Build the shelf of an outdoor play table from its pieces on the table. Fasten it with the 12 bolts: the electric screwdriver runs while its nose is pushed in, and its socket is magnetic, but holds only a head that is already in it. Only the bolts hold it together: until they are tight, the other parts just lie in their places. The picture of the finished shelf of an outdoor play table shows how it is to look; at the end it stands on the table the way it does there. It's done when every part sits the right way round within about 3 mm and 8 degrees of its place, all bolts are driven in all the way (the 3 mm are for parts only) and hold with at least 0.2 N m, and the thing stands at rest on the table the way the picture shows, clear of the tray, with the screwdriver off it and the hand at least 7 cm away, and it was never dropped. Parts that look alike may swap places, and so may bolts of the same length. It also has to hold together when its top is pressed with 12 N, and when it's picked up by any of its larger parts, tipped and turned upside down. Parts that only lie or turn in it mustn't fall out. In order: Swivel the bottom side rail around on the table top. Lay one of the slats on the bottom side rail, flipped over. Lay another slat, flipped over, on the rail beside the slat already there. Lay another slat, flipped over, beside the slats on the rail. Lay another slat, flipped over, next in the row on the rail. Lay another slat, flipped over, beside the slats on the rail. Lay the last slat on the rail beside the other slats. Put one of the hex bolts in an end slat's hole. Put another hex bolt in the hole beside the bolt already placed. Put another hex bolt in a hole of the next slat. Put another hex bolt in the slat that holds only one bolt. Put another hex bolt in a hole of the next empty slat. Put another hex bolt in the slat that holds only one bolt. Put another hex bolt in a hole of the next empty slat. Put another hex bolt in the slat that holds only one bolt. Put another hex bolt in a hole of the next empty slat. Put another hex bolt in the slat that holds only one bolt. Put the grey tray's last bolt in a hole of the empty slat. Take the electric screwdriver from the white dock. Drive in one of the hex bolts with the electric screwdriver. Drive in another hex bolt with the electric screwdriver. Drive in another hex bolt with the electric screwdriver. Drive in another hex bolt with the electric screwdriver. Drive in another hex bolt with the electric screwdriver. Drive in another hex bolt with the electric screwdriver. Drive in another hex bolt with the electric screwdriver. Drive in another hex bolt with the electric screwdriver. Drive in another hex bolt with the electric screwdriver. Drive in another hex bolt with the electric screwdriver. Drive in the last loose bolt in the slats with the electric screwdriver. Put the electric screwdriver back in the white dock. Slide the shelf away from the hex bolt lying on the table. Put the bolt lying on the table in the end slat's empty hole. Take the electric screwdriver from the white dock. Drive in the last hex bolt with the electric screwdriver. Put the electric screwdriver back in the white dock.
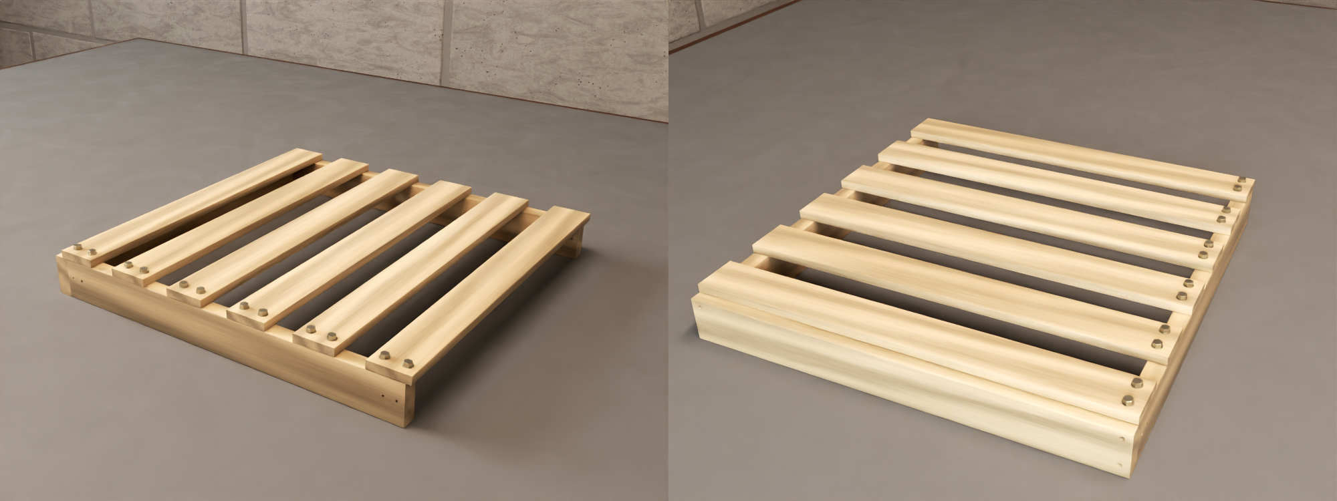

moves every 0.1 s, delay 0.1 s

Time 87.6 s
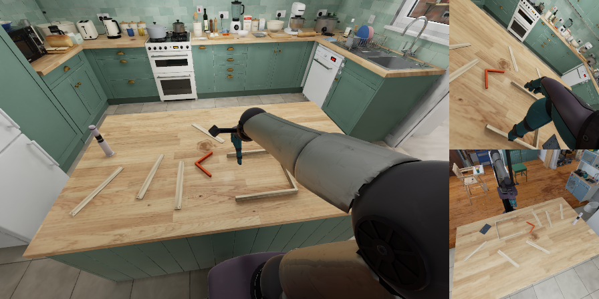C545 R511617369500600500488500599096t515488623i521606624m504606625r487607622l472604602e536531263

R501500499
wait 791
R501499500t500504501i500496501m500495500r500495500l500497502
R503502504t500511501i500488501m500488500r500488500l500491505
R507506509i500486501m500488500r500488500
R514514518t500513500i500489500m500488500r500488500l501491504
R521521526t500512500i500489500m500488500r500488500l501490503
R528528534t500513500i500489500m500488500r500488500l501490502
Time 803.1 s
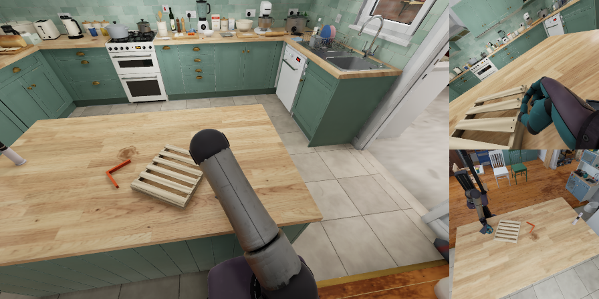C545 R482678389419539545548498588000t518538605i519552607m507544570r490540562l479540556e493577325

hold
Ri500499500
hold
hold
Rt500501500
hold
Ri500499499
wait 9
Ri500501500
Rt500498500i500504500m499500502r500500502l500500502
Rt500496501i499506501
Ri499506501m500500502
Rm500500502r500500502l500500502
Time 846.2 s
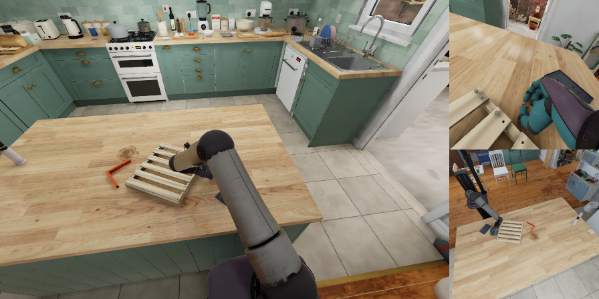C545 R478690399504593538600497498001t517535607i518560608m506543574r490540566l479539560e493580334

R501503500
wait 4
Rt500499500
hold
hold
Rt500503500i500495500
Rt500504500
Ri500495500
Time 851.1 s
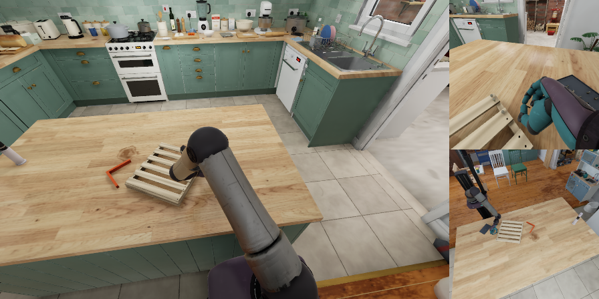C545 R474681401490577563598498518000t517537606i519553608m506544569r490541562l479540555e489572326

R486493505532487509500
R488495505532488511500
R488496505532488512500
R490497505529489512500
R491500503526490512500
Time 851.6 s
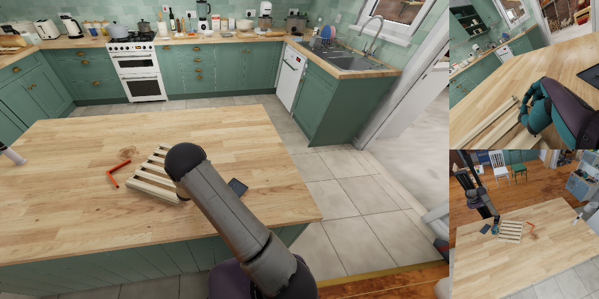C545 R467676405465533588593497538000t517537606i519553608m506544569r490541562l479540555e473581319

R494500502519493509500
R497501501513495506500
R499500501507498504500
R500500500503499502500
hold
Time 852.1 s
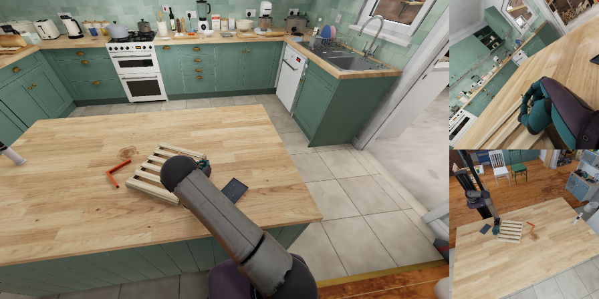C545 R465676406457512589590498544000t517537606i519553608m506544569r490541562l479540555e469590320

hold
hold
hold
hold
Ri500498499
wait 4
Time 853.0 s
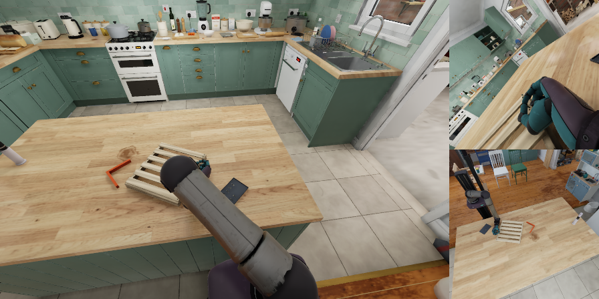C545 R464676406457512589590498544000t517537606i519553608m506544569r490541562l479540555e469590320

hold
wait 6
R501500500
R500500501
R499500502
R498501502
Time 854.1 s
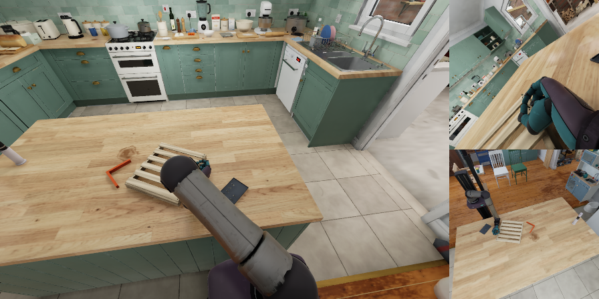C545 R464676406457512589590498544000t517537606i519553608m506544569r490541562l479540555e469591321

R498501502
R499501501
R500500500
hold
Rt501501500
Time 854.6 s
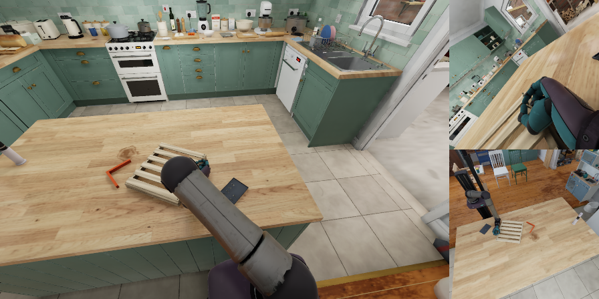C545 R463677407457513589590498544000t517537606i519553608m506544569r490541562l479540555e469592321

hold
hold
Rt500501500
hold
hold
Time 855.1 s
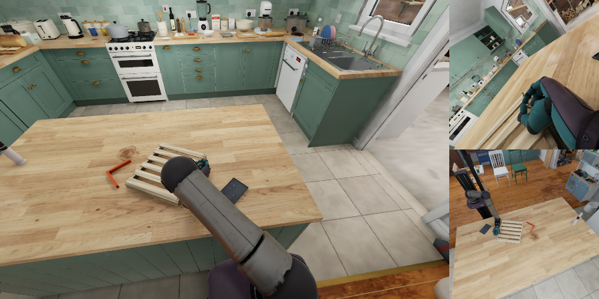C545 R463677407457513589590498544000t518537606i519553608m506544569r490541562l479540555e469592321

hold
R501498499
R502497499
R503497498
R504498497
R504498496
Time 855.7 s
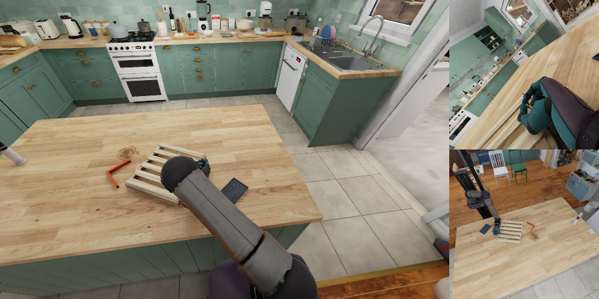C545 R464676407457512589590498544000t518537606i519553608m506544569r490541562l479540555e469591321

hold
R502499497
R502499498
hold
hold
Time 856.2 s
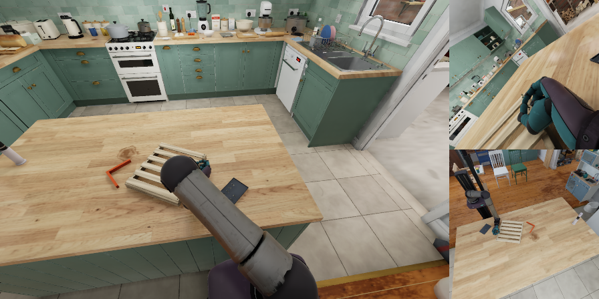C545 R465676406457513589590498544000t518537606i519553608m506544569r490541562l479540555e469590320

hold
hold
hold
hold
Ri501498499
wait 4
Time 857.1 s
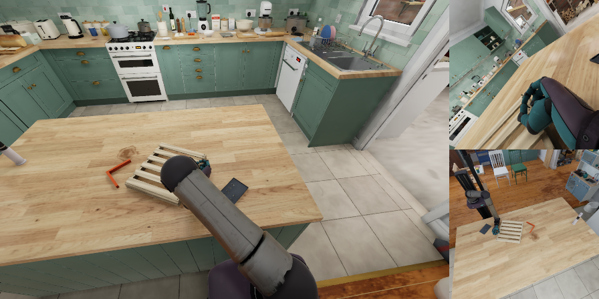C545 R465676406457513589590498544000t518537606i520552608m506544569r490541562l479540555e469590320

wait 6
R500500500
R499500501
R499500502
R499500502
R499500502
R499500501
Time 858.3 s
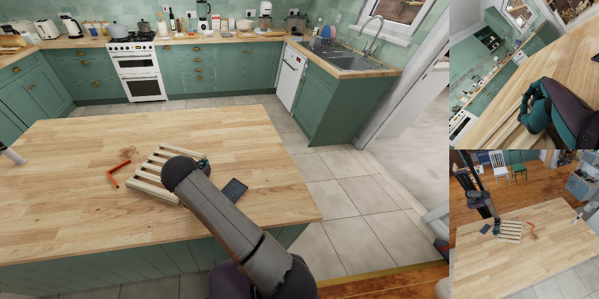C545 R464676407457512589590498544000t518537606i520552608m506544569r490541562l479540555e469591321

R500500500
hold
R501500499
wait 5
R501500500
R501500501
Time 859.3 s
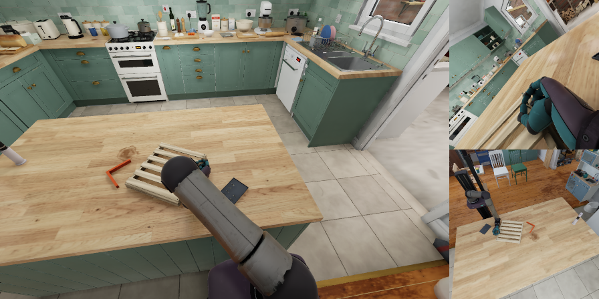C545 R464677407457512589590498544000t518537606i520552608m506544569r490541562l479540555e469592321

R501501501
hold
R502500498
Rt500502499
R502500497
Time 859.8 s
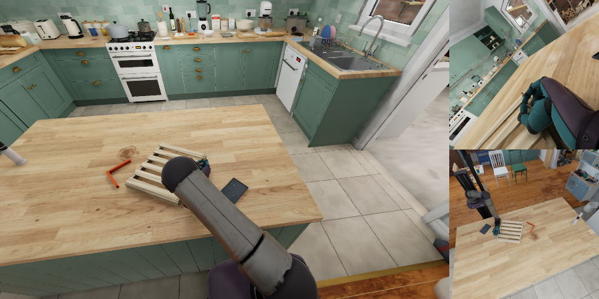C545 R464678407457513589590498544000t518538606i520551607m506544569r490541562l479540555e469592321

R501499499
hold
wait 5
Rt500499500i500502500m500500501r500499501l500500501
Rt500498501i499505501m500500503r500499503l500499503
Rt500496501i499507501m500500505r500499504l500499504
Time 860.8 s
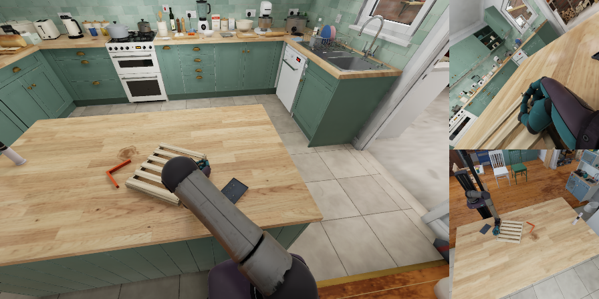C545 R464678407457512589590498544000t518538606i520552607m506543570r490541562l479540556e469592321

Ri499506500
Rt500498500i499503500
hold
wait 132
R501498500499499500500t500498500i500502500
R501497500498498499500
